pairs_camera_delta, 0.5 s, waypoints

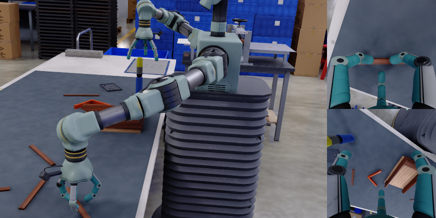R -103 -273 1931, -5 94 33, -8 33 -94, 142, tips 0 -82 147, 71 41 147, -71 41 147. L -250 276 1092, -4 94 34, -88 -20 43, 40, tips 0 28 133, 24 -14 133, -24 -14 133. Base. Camera 652, 5 -94 -33

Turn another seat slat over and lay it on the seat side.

R: position x=+0 y=+0 z=+0 rotation rx=-0.1 ry=+0.0 rz=-0.1 | L: position x=-1 y=+21 z=+7 rotation rx=-0.2 ry=+0.0 rz=+0.1 grip=-1 thumb thumb_x=+0 thumb_y=-1 thumb_z=-1 index index_x=+0 index_y=+0 index_z=+0 middle middle_x=+0 middle_y=+0 middle_z=+0 | base forward=+0 left=+0 turn_left=+0.0
